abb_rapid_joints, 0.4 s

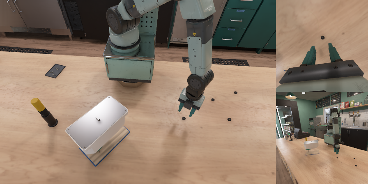R joints -47 46 2 114 -4 20 78, 288 294 91, 0 0 -100, 45 89 0, 43. Camera 726 97 756, -62 -5 -78, -8 100 1
MoveAbsJ [-47.1,46.1,1.7,114.3,-3.9,19.6,78.4], vmax, fine, tool0;
g_MoveTo 43.4;

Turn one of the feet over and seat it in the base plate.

MoveAbsJ [-49.8,53.4,1.8,111.9,-6.3,14.8,75.7], vmax, fine, tool0;
g_MoveTo 48.4;
